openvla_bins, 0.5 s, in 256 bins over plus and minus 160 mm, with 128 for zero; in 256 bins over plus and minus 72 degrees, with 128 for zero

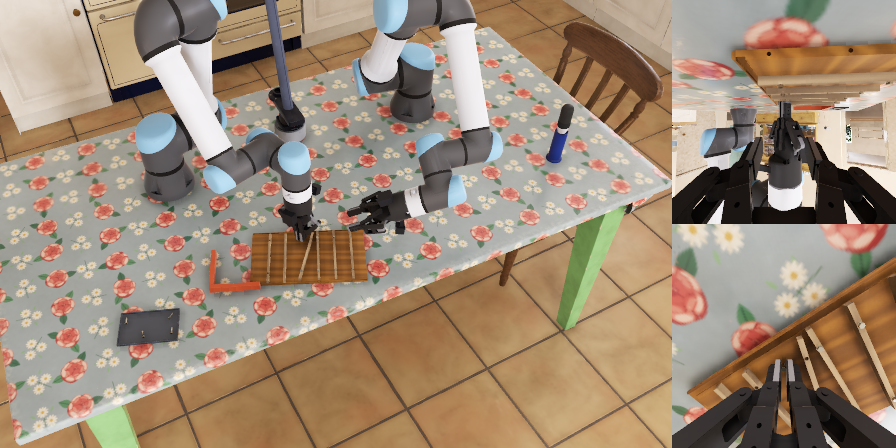R -97 24 1820, 2 68 73, 86 37 -36, 5. L 52 -14 1782, -92 26 28, 0 73 -68, 48. Camera 2151, -1 -68 -73

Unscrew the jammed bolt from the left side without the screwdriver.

128 129 129 127 122 121 2 128 128 128 128 128 128 143
